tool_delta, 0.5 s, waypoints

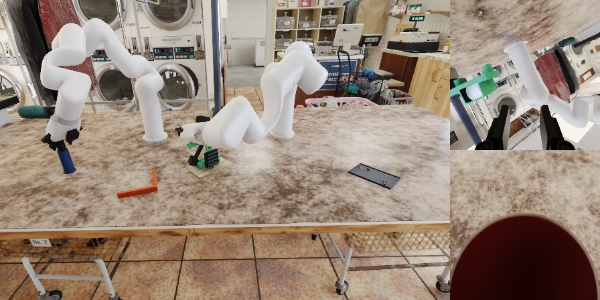R -643 390 885, -57 76 32, 50 1 86, 54. L -144 344 831, -56 28 78, -81 -41 -43, 33. Camera 525, -1 45 89, 100 3 0

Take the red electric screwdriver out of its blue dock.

R500500503500500500460 L506535526528532561484
